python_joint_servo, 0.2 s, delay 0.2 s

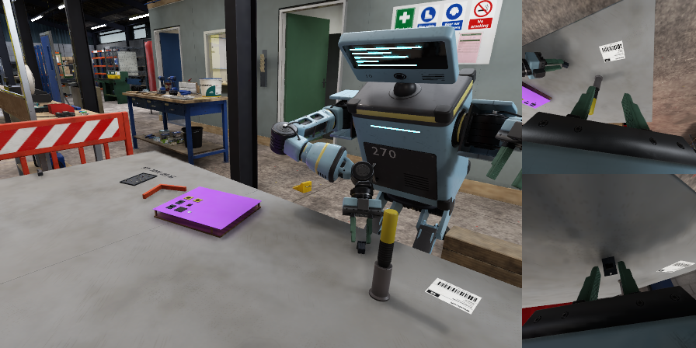R joints 112 14 -108 117 -148 68 -95, 454 61 31, 53 36 -77, -56 83 0, 33. L joints 135 85 -75 125 104 -89 13, 422 359 293, 36 -22 -91, 52 86 0, 49. Torso joints 360. Base. Camera 1255 447 523, -66 -67 -32, -71 70 0
right.servo_j([1.955, 0.248, -1.885, 2.038, -2.579, 1.183, -1.653])
right.gripper.move(0.033)
left.servo_j([2.358, 1.475, -1.309, 2.185, 1.807, -1.548, 0.221])
left.gripper.move(0.049)
torso.move(0.360)
base.move(0.000, 0.000, 0.000)

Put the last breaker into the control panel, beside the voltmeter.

right.servo_j([1.931, 0.246, -1.901, 2.020, -2.611, 1.168, -1.649])
